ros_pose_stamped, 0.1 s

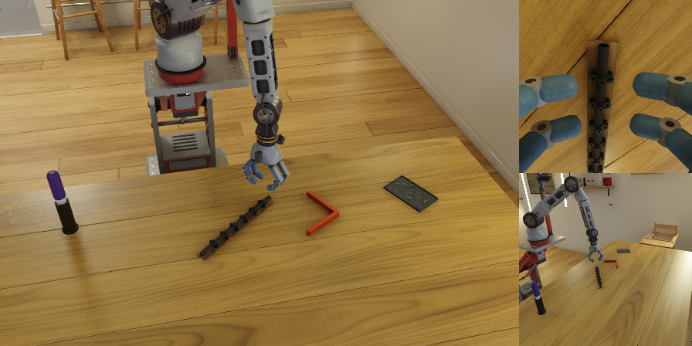R 656 196 83, 13 -5 -99, 72 69 6, 39, tips 18 -27 131, 18 28 131, -18 27 131, -18 -28 130. Base. Camera 1806 -79 1125, -75 17 -64, 21 98 1
pose: {position: {x: 0.6560, y: 0.1962, z: 0.0831}, orientation: {x: 0.391, y: 0.918, z: 0.004, w: 0.068}}
gripper: {position: 0.0387}
thumb: {thumb_x: 0.0184, thumb_y: -0.0271, thumb_z: 0.1305}
index: {index_x: 0.0184, index_y: 0.0276, index_z: 0.1306}
middle: {middle_x: -0.0184, middle_y: 0.0272, middle_z: 0.1306}
ring: {ring_x: -0.0184, ring_y: -0.0278, ring_z: 0.1304}
base: {forward: 0.0000, left: 0.0000, turn_left: 0.000}

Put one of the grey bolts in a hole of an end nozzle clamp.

pose: {position: {x: 0.6565, y: 0.1960, z: 0.0826}, orientation: {x: 0.391, y: 0.918, z: 0.003, w: 0.067}}
gripper: {position: 0.0389}
thumb: {thumb_x: 0.0184, thumb_y: -0.0269, thumb_z: 0.1305}
index: {index_x: 0.0184, index_y: 0.0277, index_z: 0.1305}
middle: {middle_x: -0.0184, middle_y: 0.0273, middle_z: 0.1305}
ring: {ring_x: -0.0184, ring_y: -0.0279, ring_z: 0.1303}
